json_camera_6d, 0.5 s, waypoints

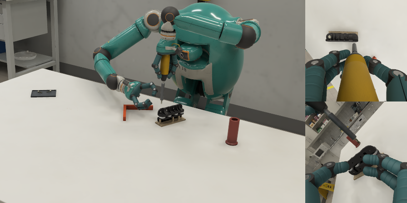R 2 -10 1821, 76 34 -56, -54 81 -24, 22, tips 0 -20 129, 12 19 131, -12 19 130. L 45 -108 1715, -9 93 36, -81 14 -57, 22, tips 0 20 145, 12 -19 146, -12 -19 146. Base. Camera 772, 5 -92 -38
{"right": {"position": [0.002, -0.010, 1.821], "rotation": [-0.369, -0.479, -0.796, -0.535, 0.810, -0.239], "gripper": 0.022, "thumb": [0.000, -0.020, 0.129], "index": [0.012, 0.019, 0.131], "middle": [-0.012, 0.019, 0.130]}, "left": {"position": [0.045, -0.108, 1.715], "rotation": [0.579, 0.344, -0.740, -0.810, 0.138, -0.570], "gripper": 0.022, "thumb": [0.000, 0.020, 0.145], "index": [0.012, -0.019, 0.146], "middle": [-0.012, -0.019, 0.146]}, "base": [0.000, 0.000, 0.000]}

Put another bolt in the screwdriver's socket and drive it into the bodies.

{"right": {"position": [0.002, -0.011, 1.821], "rotation": [-0.368, -0.480, -0.796, -0.536, 0.809, -0.241], "gripper": 0.022, "thumb": [0.000, -0.020, 0.129], "index": [0.012, 0.019, 0.131], "middle": [-0.012, 0.019, 0.130]}, "left": {"position": [0.048, -0.075, 1.715], "rotation": [0.583, 0.328, -0.744, -0.809, 0.148, -0.569], "gripper": 0.007, "thumb": [0.000, 0.002, 0.138], "index": [0.012, -0.006, 0.142], "middle": [-0.012, -0.004, 0.140]}, "base": [0.000, 0.000, 0.000]}
